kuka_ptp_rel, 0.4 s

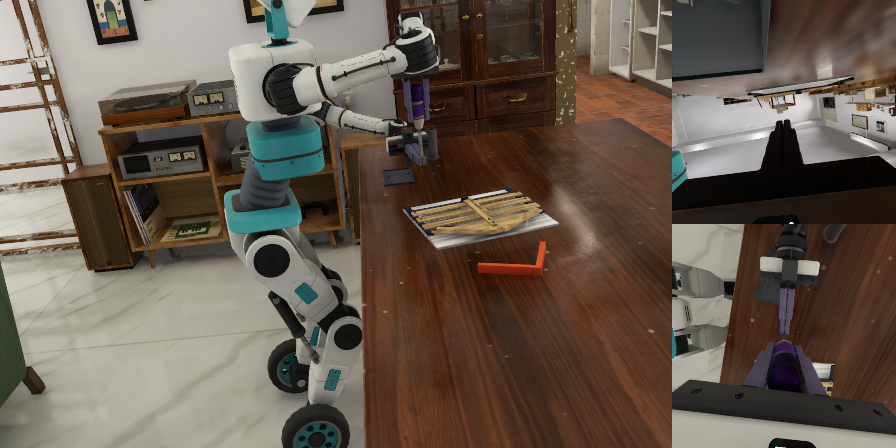R joints 100 18 -86 95 -80 96 -6, 430 -33 225, 0 0 -100, 99 -11 0, 35. L joints 38 38 -63 86 -38 50 -99, 431 -19 89, -4 -99 -12, 100 -4 0, 2. Torso joints 327. Base. Camera -128 -1794 663, 14 92 -37, 97 -20 -13

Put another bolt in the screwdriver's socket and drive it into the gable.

R: GRIP(0.4)
L: GRIP(11.7)
